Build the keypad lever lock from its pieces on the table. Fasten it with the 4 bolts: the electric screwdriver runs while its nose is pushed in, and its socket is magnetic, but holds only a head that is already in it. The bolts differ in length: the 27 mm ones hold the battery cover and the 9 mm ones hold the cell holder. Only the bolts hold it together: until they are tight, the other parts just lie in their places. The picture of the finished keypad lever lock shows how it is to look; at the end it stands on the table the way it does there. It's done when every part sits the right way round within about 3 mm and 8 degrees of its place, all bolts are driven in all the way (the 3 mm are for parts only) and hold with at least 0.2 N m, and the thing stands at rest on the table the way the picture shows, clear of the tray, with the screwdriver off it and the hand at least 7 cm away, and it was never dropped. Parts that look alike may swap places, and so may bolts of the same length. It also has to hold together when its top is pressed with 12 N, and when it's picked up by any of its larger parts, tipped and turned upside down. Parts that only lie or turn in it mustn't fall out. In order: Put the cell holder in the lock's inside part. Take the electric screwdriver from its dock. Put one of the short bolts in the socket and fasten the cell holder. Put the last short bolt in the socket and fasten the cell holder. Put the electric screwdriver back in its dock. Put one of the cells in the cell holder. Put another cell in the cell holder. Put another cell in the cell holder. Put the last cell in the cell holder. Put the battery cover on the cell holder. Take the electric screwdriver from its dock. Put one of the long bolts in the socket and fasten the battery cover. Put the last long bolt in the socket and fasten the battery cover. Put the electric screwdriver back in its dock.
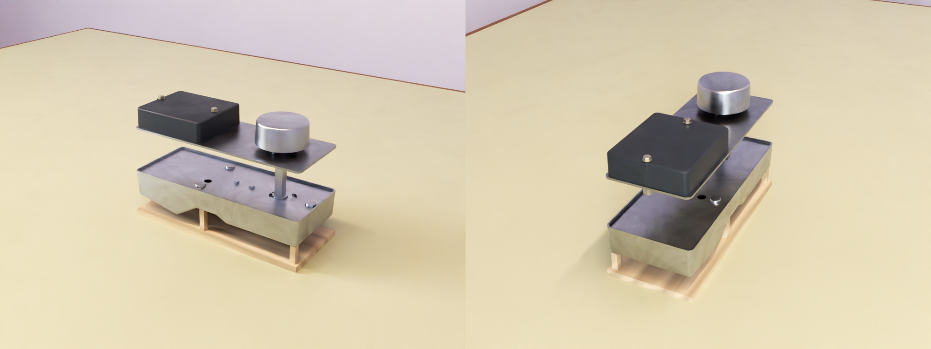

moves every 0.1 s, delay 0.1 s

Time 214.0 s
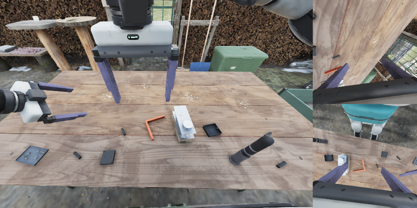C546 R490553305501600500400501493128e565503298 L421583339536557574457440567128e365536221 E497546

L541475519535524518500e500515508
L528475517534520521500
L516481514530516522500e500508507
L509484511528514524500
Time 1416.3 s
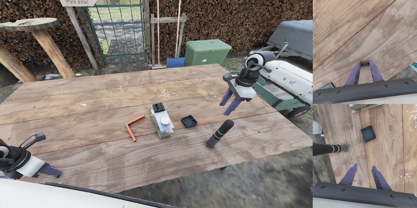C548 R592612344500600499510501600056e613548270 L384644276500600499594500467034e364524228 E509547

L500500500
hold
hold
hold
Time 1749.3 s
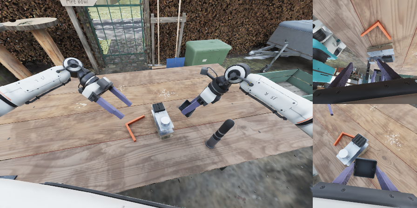C548 R537604342447582522550510586079e615561264 L466596330580551468511540591093e381558282 E509547

R464470484523481519500 L502495495476493481500
R462475483525483518500 L504496496480495485500
R461479483527485518500 L507497496485497488500
R460483482528487517500 L509498495490498492500
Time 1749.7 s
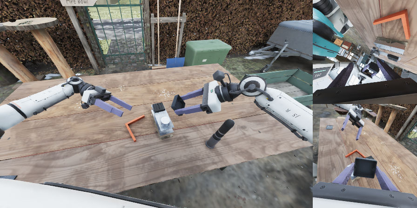C548 R522592335424558530528488595079e618570253 L468595328591522464515562577093e384565282 E509547

R459487482529489516500 L510500495495499496500
R458492481530492516500 L509501496498500499500
R458499480530494516500 L508502497
R457507482529496514500 L506502497
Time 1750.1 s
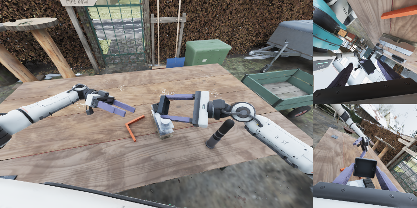C548 R502587326408517535522448582079e611588243 L472595326592514464518567572093e385567281 E509547

R458513487526498512500 L503501498
R463516491521500510500
R469517495516501507500
R477512500510501504500
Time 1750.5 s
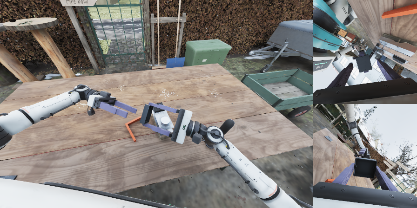C548 R487593321407492536530430564079e587608232 L473595325592514464518567572093e385567281 E509547

R483507503505500502500
R488503503
R491500503501500499500
R494499502
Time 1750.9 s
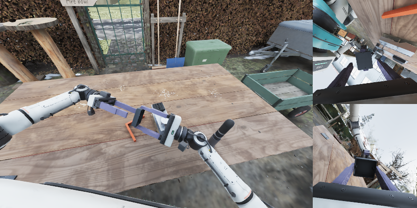C548 R479595322407487535533426558079e580610233 L473595325592514464518567572093e385567281 E509547

R497499501
R499500501
hold
hold
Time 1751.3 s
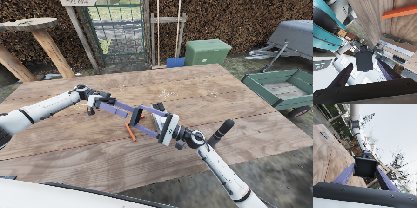C548 R478595323407487535532426558079e579610234 L473595325592514464518567572093e385567281 E509547

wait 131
L502500499
L504501498500499500491
L507501496500499499500
L510500495
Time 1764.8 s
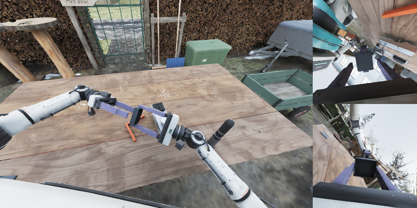C548 R478595323407487535532426558079e579610234 L474596325593514465518567573093e384567280 E509547

L511501495
L511502496
L508502497
L505501498
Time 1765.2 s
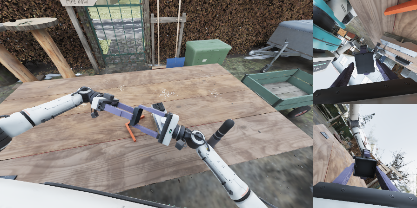C548 R478595323407487535532426558079e579610234 L479596323593513465518566573084e385568280 E509547

L502501499
hold
hold
L500500500500500500482
